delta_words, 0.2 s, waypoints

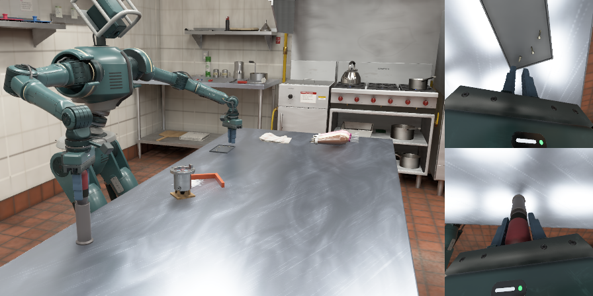R -378 408 1140, 0 100 0, -5 0 -100, 38. L 58 518 2302, 0 100 -1, -64 1 77, 14. Base. Camera 553, 0 24 97, 100 -1 0

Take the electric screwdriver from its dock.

R up 4 tipaway 0 close 38 L right 1 tipaway 0 B500500500
